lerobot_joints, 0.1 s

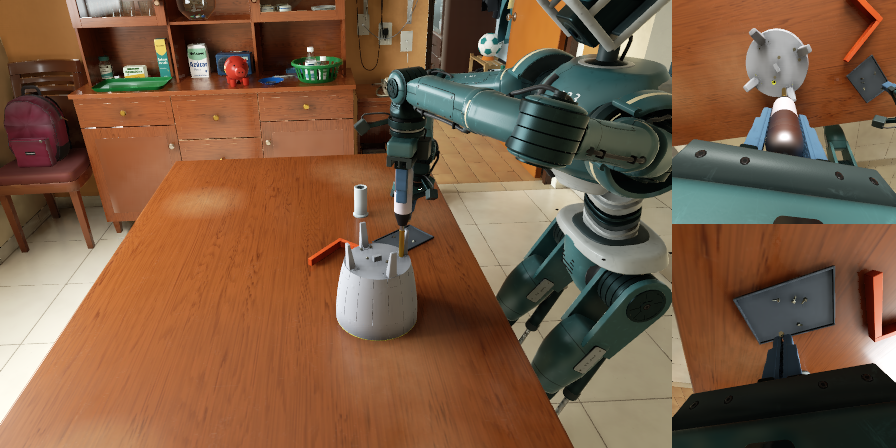R joints 80 47 -107 121 -118 82 -44, 378 -207 70, 12 -18 -98, 84 55 0, 2. L joints 111 33 -99 101 -72 89 44, 440 114 295, 0 0 -100, -38 -93 0, 36. Torso joints 395. Base. Camera 595 1004 716, -2 -88 -48, -100 3 -3
{"right_j1.pos": 80.0, "right_j2.pos": 47.0, "right_j3.pos": -106.7, "right_j4.pos": 120.8, "right_j5.pos": -118.2, "right_j6.pos": 82.1, "right_j7.pos": -43.6, "right_grip.pos": 2, "left_j1.pos": 110.5, "left_j2.pos": 33.2, "left_j3.pos": -99.1, "left_j4.pos": 101.1, "left_j5.pos": -72.3, "left_j6.pos": 89.2, "left_j7.pos": 44.1, "left_grip.pos": 33, "t1.pos": 395.0, "forward.pos": 0.0, "left.pos": 0.0, "turn_left.pos": 0.0}

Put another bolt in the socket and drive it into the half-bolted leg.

{"right_j1.pos": 79.4, "right_j2.pos": 45.0, "right_j3.pos": -99.5, "right_j4.pos": 115.8, "right_j5.pos": -106.1, "right_j6.pos": 78.8, "right_j7.pos": -40.3, "right_grip.pos": 0, "left_j1.pos": 110.5, "left_j2.pos": 33.2, "left_j3.pos": -99.0, "left_j4.pos": 101.1, "left_j5.pos": -72.3, "left_j6.pos": 89.2, "left_j7.pos": 44.1, "left_grip.pos": 0, "t1.pos": 395.0, "forward.pos": 0.0, "left.pos": 0.0, "turn_left.pos": 0.0}
